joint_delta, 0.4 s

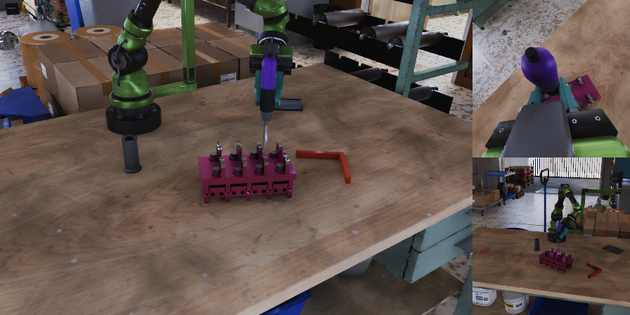R joints -30 26 -2 85 -69 70 72, 525 116 246, 55 -46 -69, -64 -77 0, 31. Camera 1270 -463 631, -72 49 -49, 55 84 2

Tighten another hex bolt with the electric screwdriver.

R499501499511497491515469
